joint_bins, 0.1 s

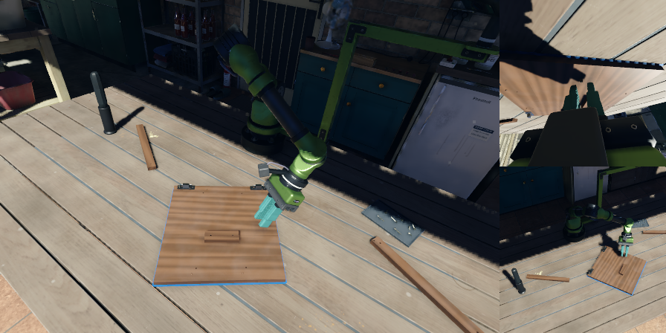R joints 0 49 60 114 -107 85 -70, 356 224 42, 42 -26 -87, 52 85 0, 18. Camera 792 431 593, -67 -40 -62, -57 82 8

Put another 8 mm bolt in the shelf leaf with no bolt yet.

118 125 121 130 121 135 134 57
